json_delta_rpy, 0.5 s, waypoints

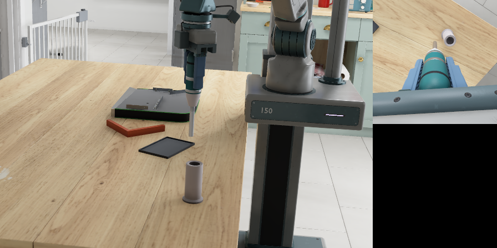R 612 -255 268, -1 0 -100, 85 52 -1, 36. Base. Camera 1964 -151 581, -95 -8 -29, -10 99 4

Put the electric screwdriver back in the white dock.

{"arm": {"position": {"x": 45.7, "y": 15.1, "z": -24.2}, "rotation": {"roll": -0.1, "pitch": -0.4, "yaw": 6.4}, "grip": 0.24}, "base": {"forward": 0.0, "left": -0.1, "turn_left": 0.0}}
